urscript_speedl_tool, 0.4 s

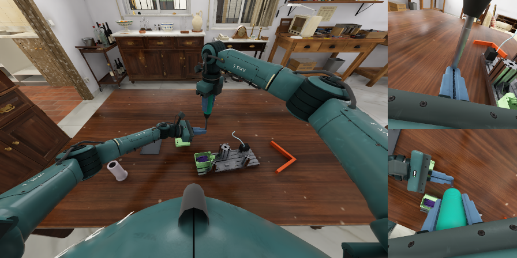R 62 329 466, -1 100 1, 68 0 73, 36. L 50 482 465, 93 27 26, 27 0 -96, 2. Base. Head 0 45. Camera 556, 0 71 71, 100 0 0

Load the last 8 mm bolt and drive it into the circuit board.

speedl(in_tool([0.000, 0.000, -0.001, 0.01, 0.00, -0.42]), a=5) # right
rq_move(254) # right
speedl(in_tool([0.000, 0.000, 0.000, 0.00, 0.00, 0.00]), a=5) # left
rq_move(255) # left
set_base([0.000, 0.000, 0.000])
set_head([0.00, 0.00])
